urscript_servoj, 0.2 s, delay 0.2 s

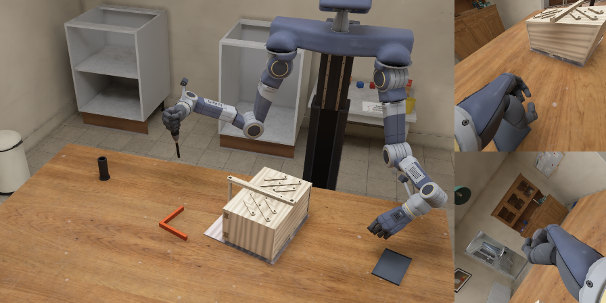R joints 77 22 -13 90 91 -68 23, 449 -493 390, 74 67 8, 67 -74 4, 0, tips 35 64 102, 20 39 67, 5 38 67, -10 33 63, -22 31 60. L joints 38 27 -18 67 52 -96 -55, 459 242 87, -30 -29 -91, -71 71 0, 4, tips 17 -33 106, 18 -61 108, 6 -43 74, -10 -40 66, -21 -39 59. Torso joints 652. Base. Camera 1864 79 1230, -81 -23 -53, -28 96 2
servoj([1.3526, 0.3841, -0.2281, 1.5766, 1.5950, -1.1903, 0.3936]) # right
rq_move(255) # right
set_thumb([0.035, 0.064, 0.102]) # right
set_index([0.020, 0.039, 0.067]) # right
set_middle([0.005, 0.038, 0.067]) # right
set_ring([-0.010, 0.033, 0.063]) # right
set_little([-0.022, 0.031, 0.060]) # right
servoj([0.6671, 0.4660, -0.3215, 1.1755, 0.9024, -1.6714, -0.9520]) # left
rq_move(244) # left
set_thumb([0.017, -0.033, 0.106]) # left
set_index([0.018, -0.061, 0.108]) # left
set_middle([0.006, -0.043, 0.074]) # left
set_ring([-0.010, -0.040, 0.066]) # left
set_little([-0.021, -0.039, 0.059]) # left
set_torso([0.652])
set_base([0.000, 0.000, 0.0000])

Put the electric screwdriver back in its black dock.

servoj([1.3194, 0.3455, -0.1675, 1.4955, 1.5239, -0.9284, 0.3131]) # right
set_thumb([0.034, 0.064, 0.102]) # right
set_index([0.020, 0.045, 0.059]) # right
set_middle([0.005, 0.045, 0.060]) # right
set_ring([-0.011, 0.043, 0.053]) # right
set_little([-0.021, 0.039, 0.047]) # right
set_thumb([0.018, -0.033, 0.106]) # left
set_index([0.019, -0.061, 0.108]) # left
set_base([0.000, 0.000, 0.0001])
